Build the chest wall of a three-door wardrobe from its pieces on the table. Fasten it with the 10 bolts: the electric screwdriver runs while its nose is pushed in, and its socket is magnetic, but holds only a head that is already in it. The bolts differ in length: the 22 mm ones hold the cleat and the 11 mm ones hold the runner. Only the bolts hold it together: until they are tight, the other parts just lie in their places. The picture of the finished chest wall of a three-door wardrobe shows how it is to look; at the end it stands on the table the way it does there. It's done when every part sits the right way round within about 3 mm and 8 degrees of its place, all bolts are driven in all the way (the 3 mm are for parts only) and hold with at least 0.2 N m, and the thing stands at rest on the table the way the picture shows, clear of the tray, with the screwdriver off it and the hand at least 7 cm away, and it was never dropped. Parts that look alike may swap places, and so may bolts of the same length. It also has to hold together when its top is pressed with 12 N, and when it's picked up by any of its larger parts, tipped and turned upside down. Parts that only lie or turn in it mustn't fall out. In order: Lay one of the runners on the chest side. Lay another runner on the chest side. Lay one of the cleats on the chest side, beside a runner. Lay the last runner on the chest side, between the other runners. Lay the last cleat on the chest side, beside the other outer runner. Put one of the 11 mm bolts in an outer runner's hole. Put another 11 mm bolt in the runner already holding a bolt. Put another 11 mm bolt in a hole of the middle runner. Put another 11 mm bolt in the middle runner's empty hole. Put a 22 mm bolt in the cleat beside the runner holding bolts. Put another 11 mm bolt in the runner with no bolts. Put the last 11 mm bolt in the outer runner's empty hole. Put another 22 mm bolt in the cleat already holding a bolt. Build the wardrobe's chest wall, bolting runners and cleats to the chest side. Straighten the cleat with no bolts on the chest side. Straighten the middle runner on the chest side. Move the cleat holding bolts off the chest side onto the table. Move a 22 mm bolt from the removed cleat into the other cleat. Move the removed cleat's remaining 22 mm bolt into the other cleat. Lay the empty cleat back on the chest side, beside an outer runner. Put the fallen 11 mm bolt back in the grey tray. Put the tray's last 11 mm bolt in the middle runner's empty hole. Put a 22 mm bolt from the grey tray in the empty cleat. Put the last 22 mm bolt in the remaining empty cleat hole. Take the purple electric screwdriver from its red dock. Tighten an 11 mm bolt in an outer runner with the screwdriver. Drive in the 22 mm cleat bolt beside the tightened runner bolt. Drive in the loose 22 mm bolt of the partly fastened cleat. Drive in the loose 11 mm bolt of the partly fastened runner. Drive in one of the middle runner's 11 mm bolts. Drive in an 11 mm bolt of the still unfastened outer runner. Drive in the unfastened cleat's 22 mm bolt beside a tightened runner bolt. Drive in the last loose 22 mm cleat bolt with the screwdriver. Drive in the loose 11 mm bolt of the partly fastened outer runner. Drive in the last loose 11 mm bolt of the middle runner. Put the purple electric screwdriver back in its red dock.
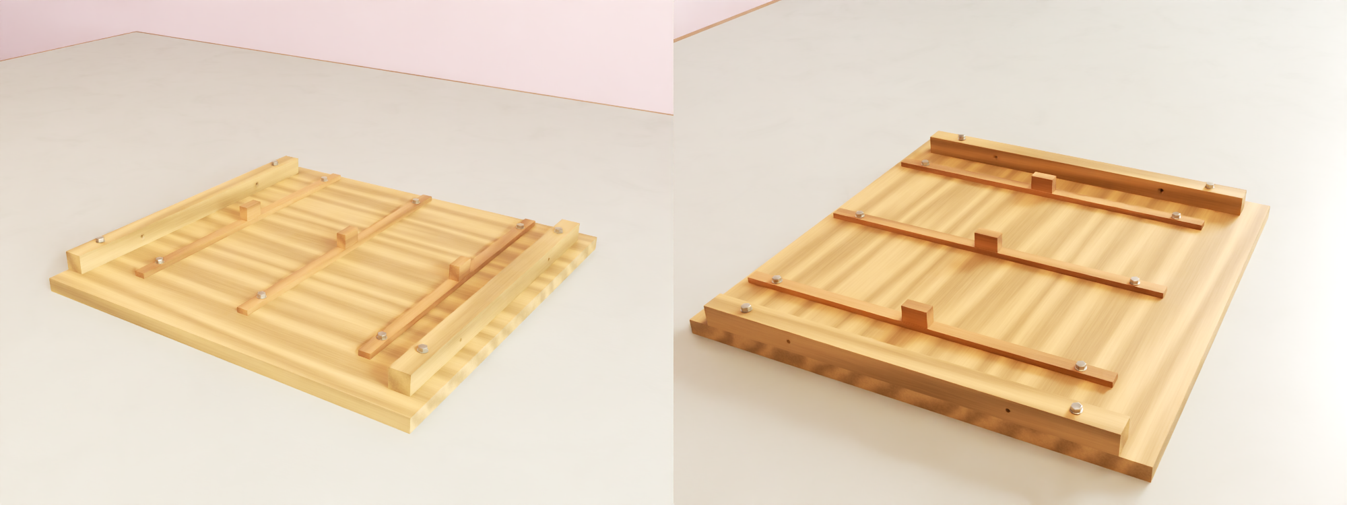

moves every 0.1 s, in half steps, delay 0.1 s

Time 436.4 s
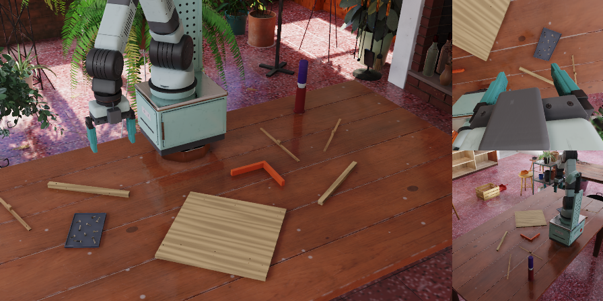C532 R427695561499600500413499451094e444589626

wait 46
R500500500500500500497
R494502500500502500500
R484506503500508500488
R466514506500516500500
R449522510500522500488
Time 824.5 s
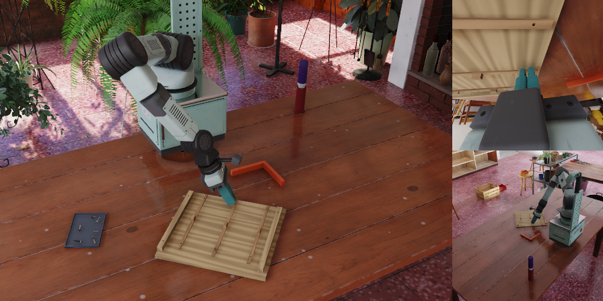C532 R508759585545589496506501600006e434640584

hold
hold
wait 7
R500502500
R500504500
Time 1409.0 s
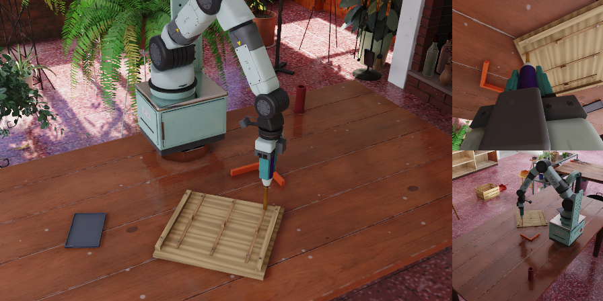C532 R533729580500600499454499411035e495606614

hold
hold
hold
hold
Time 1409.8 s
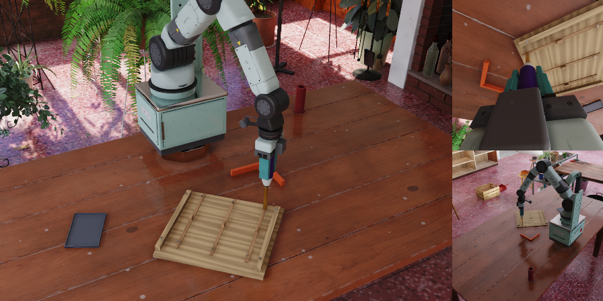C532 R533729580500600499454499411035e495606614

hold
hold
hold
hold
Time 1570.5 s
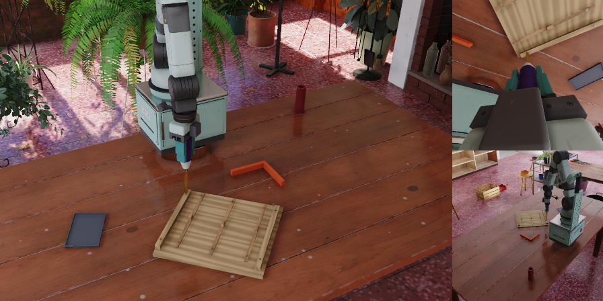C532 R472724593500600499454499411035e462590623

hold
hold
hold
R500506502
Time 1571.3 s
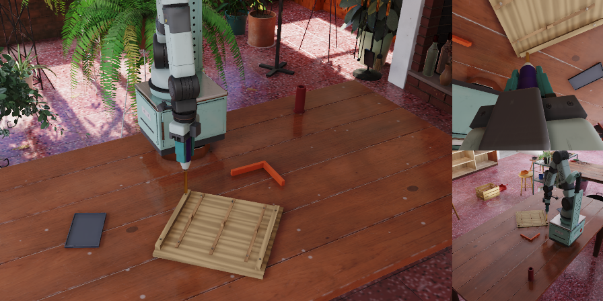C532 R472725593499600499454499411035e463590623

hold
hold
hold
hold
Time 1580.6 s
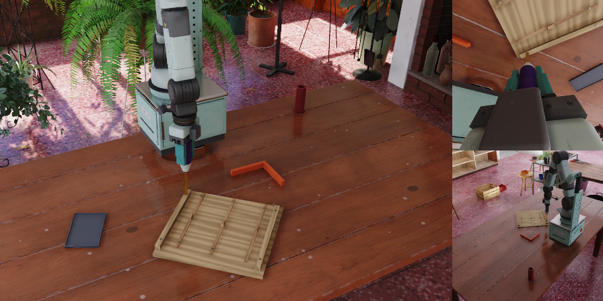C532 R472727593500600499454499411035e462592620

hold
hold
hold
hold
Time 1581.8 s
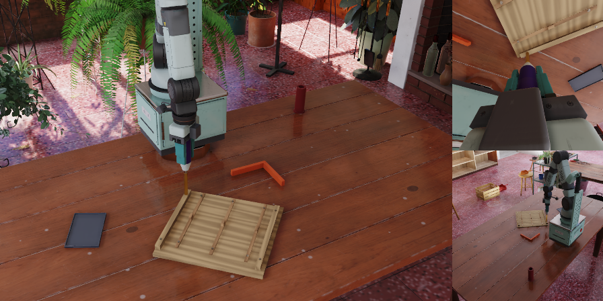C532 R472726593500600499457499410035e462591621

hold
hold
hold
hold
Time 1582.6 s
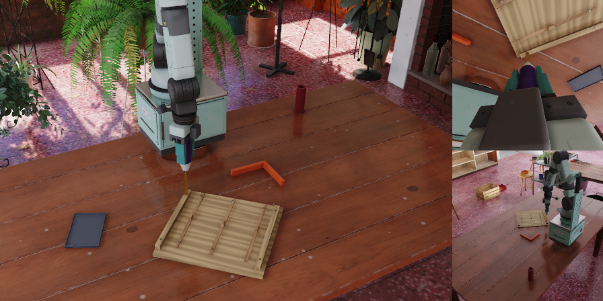C532 R472726593500600499457499410035e462591621

R500468500
R500484500
R500496500
hold
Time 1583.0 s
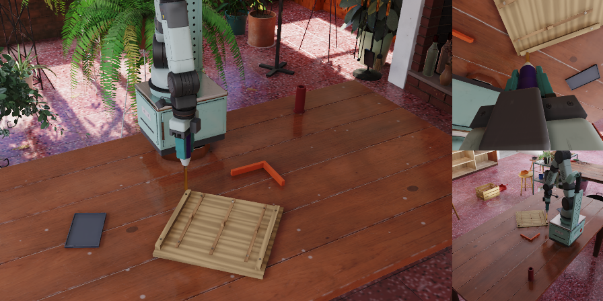C532 R472722593500600499459499409035e460589626

hold
hold
hold
hold
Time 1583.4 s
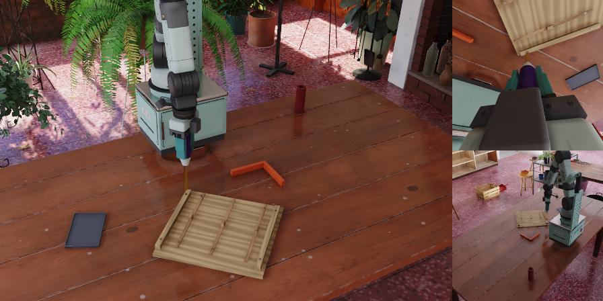C532 R472722593500600499459499409035e460589626

hold
hold
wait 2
R506496500
R514492497
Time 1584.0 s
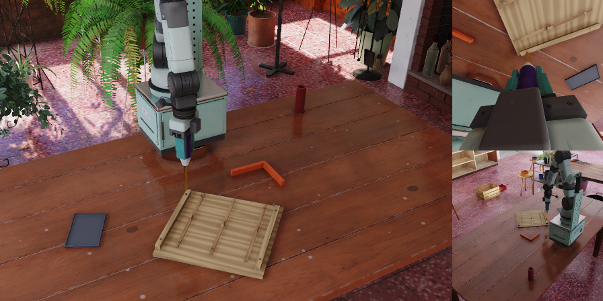C532 R472722593500600499459499409035e460589626

R532492496500502500500
R550496495500506500500
R560502494500508500500
R562508492500506500500
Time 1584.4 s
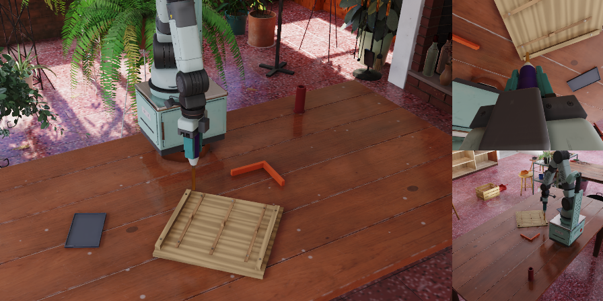C532 R480721592500600499456499410035e463589626

R550510493500504500500
R530506496
R514502497
R506500498
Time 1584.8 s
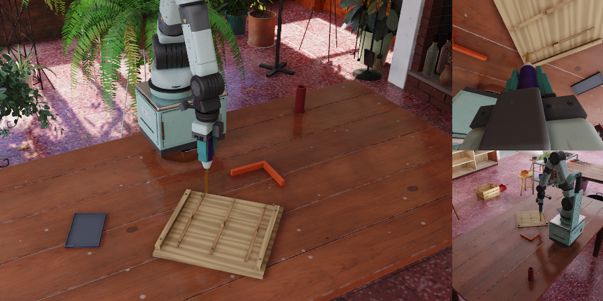C532 R489723591499600499454499411035e470591623

hold
hold
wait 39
R494500504
R485504509
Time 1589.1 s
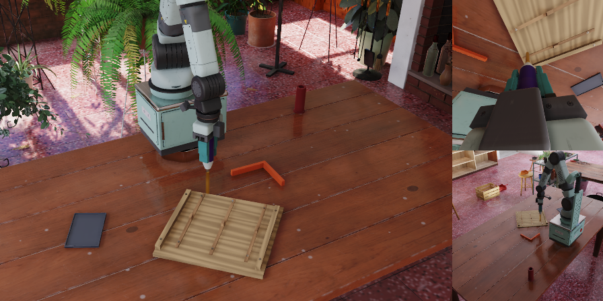C532 R489723591500600499454499411035e470591623

R479508512
R477512512
R483512509
hold
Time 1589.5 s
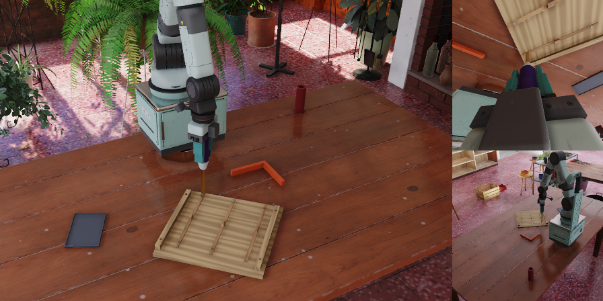C532 R485725593500600499454499411035e469591622

hold
R500498502
hold
hold
hold
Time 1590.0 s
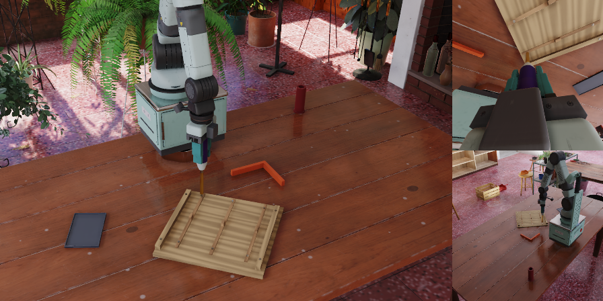C532 R484726594500600499454499411035e469592622

hold
hold
hold
R502498502
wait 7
R500500500
R500504500
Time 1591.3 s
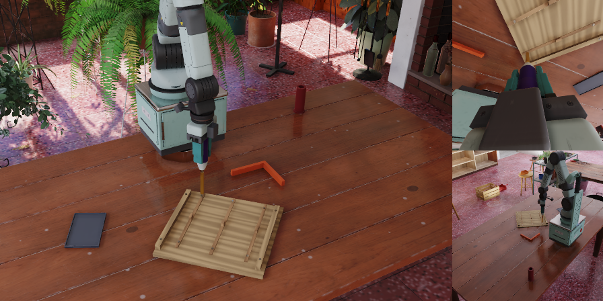C532 R485726594500600499454499411035e469592622

R500506500
R500506500
R500506500
R500506500
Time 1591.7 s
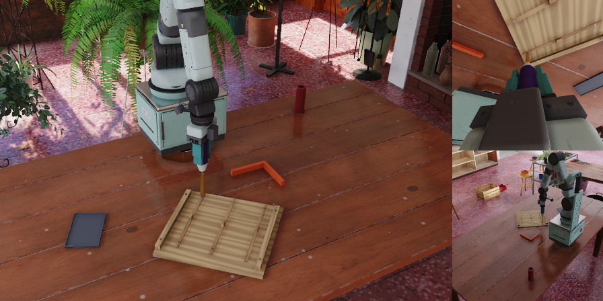C532 R485727594500600499454499411035e470592621

R500508500
hold
hold
hold
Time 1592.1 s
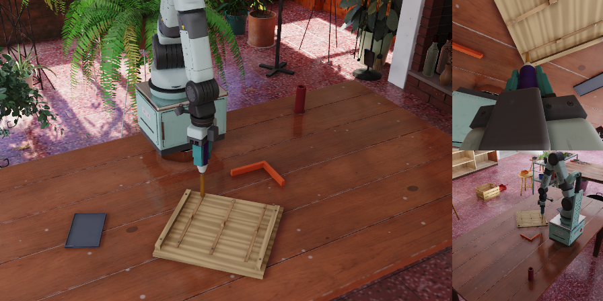C532 R485728594499600499454499411035e471593620

R500504502
R500506502
hold
hold
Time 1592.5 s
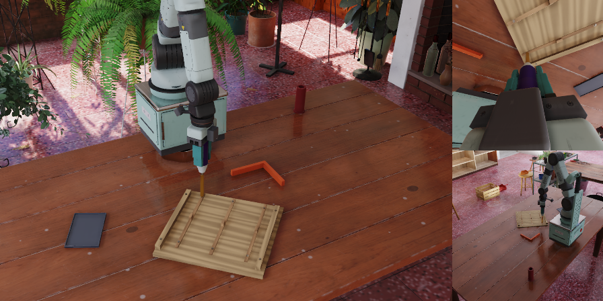C532 R485728594499600499454499411035e471593620

hold
R500506500
hold
hold
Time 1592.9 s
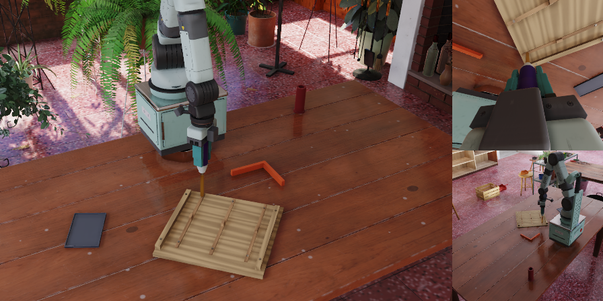C532 R485729594499600499454499411035e471593619

hold
hold
hold
hold
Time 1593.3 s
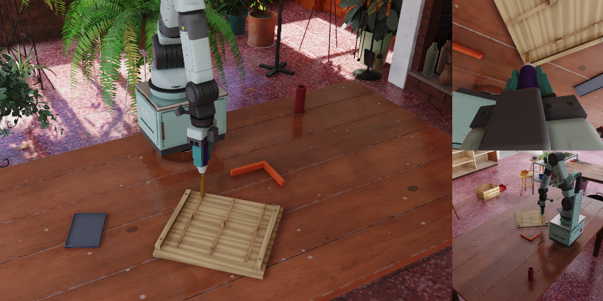C532 R485729594499600499454499411035e471593619

hold
hold
hold
hold
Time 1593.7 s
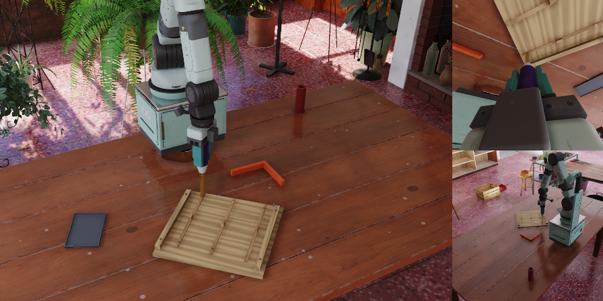C532 R485729594499600499454499411035e471593619

R500504502
R500506502
hold
hold
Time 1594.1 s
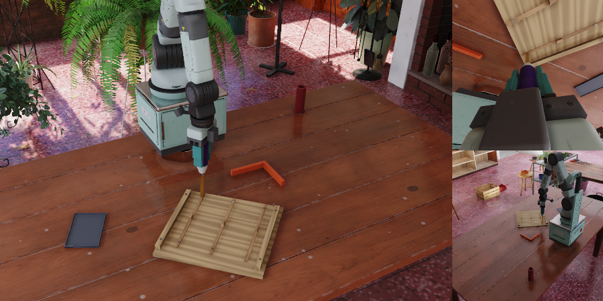C532 R485729594499600499454499411035e471593619

hold
R500506500
hold
hold
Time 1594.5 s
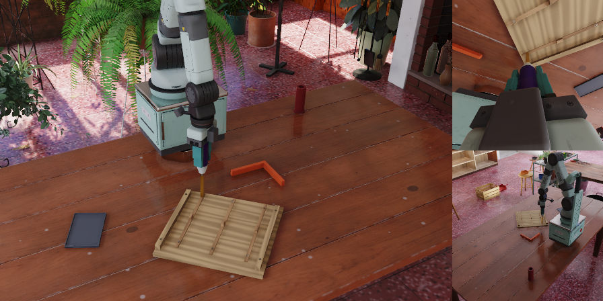C532 R485729594499600499454499411035e471594619

R500506502
hold
hold
hold
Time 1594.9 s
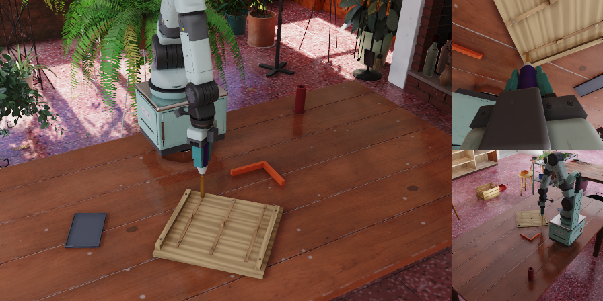C532 R485729594499600499454499411035e471594619

hold
R500506500
hold
R500506502
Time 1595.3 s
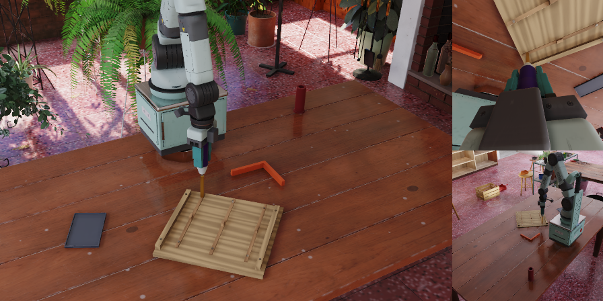C532 R485729594499600499454499411035e471594619

R500506502
hold
hold
hold
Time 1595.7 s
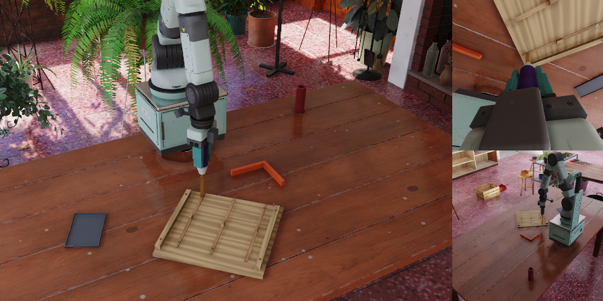C532 R485730594499600499454499411035e472594619

hold
R500506500
hold
hold
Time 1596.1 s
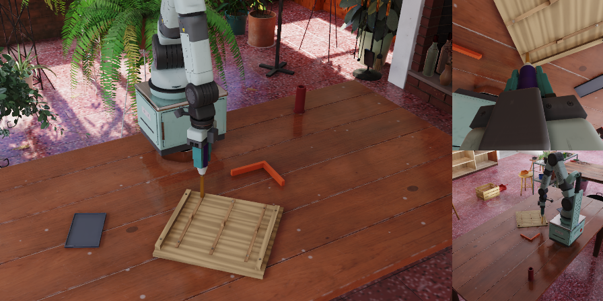C532 R485730594500600499454499411035e472594618

R500506502
hold
hold
hold
hold
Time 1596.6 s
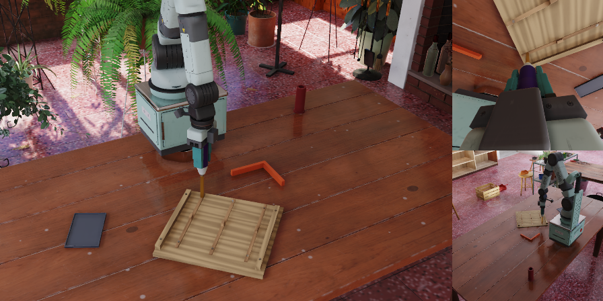C532 R485730594500600499454499411035e472594618

hold
hold
hold
R500500500
R500494500
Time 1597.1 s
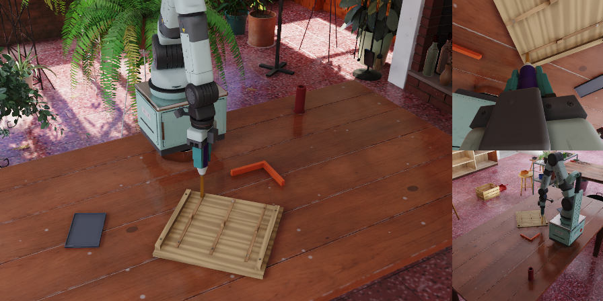C532 R485730594500600499454499411035e472594618

R500494500
hold
hold
hold
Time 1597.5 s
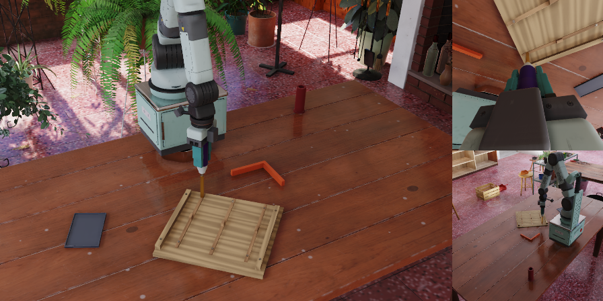C532 R485729594500600499454499411035e471594619

hold
hold
hold
hold
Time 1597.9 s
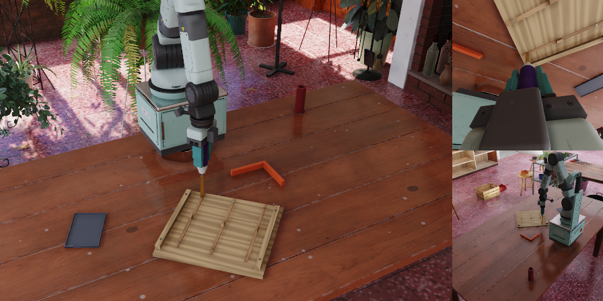C532 R485729594500600499454499411035e471594619

R500502502
R500508502
R500510500
R500506500
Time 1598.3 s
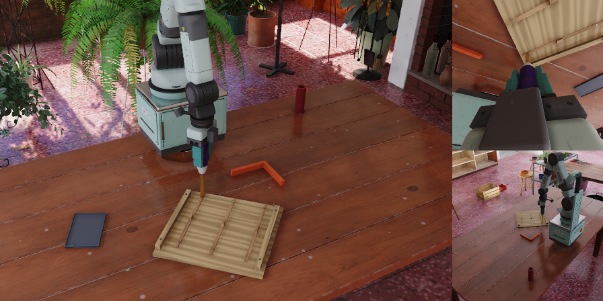C532 R485729594500600499454499411035e471594619

hold
hold
hold
R500506500
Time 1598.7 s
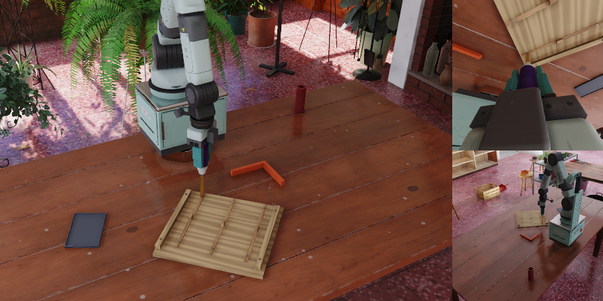C532 R485730594500600499454499411035e471594618

hold
hold
hold
hold
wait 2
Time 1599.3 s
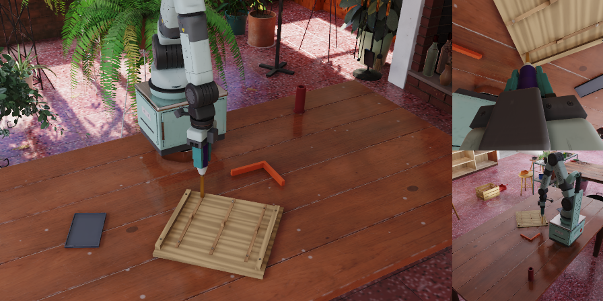C532 R485730594500600499454499411035e471594618

hold
hold
R500502502
R500498502
R500496502
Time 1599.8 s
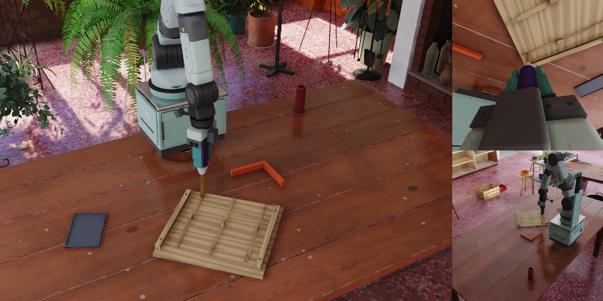C532 R485729594500600499454499411035e471594618

R500500502502498500500
R500502502502496500500
R500502502502494500500
hold
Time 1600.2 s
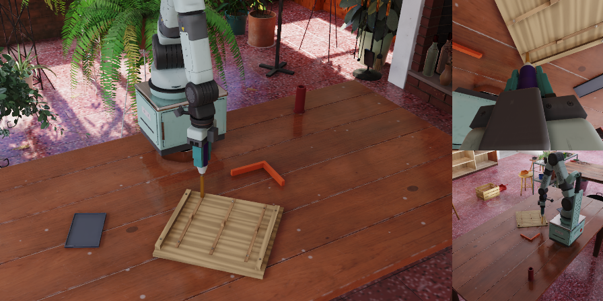C532 R485729594500600499456499410035e471594619

hold
hold
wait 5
R500496500
R500480500502498500500
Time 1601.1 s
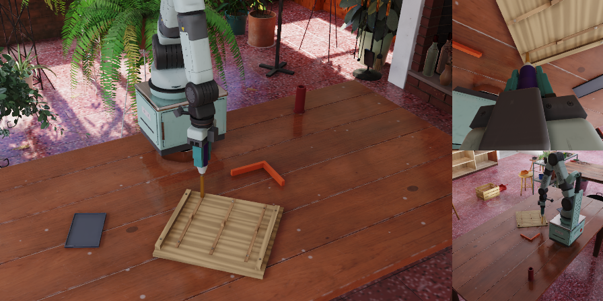C532 R485729594500600499457499410035e471594619

R500466500500496500500
R500474498
hold
hold
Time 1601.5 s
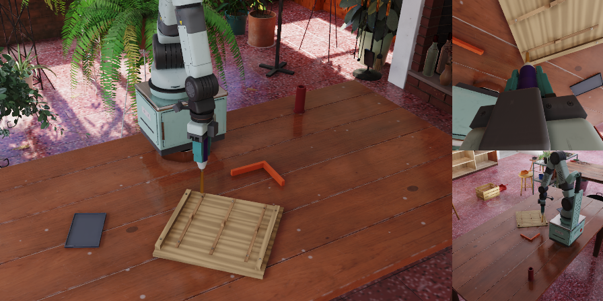C532 R484725594500600499459499409035e469591623

hold
hold
R500496500
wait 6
R504492498
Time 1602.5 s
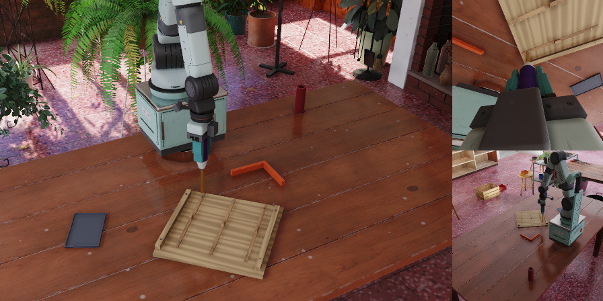C532 R485724594500600499459499409035e468591623

R512486495
R533482488500502500500
R555484482502504500500
R574492475502504500500
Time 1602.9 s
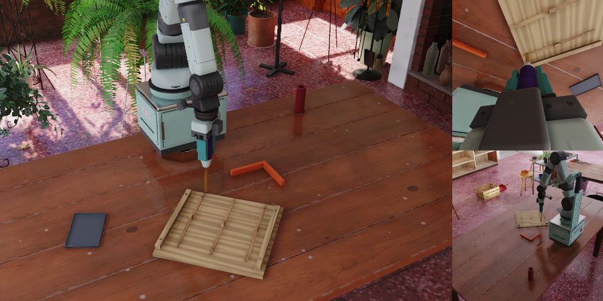C532 R489722592500600499458499409035e469590624

R588500470500506500500
R588504472
R579504476500504498500
R553504484500502498500
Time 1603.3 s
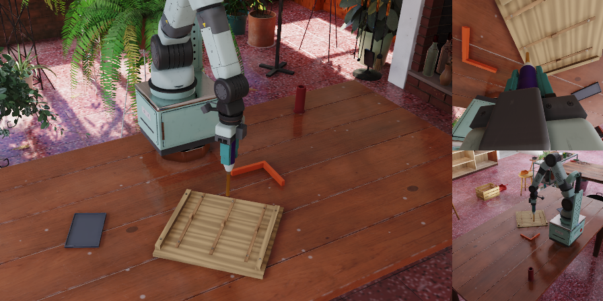C532 R507722586499600500455500411035e478594621

R533502490
R516500495
hold
hold
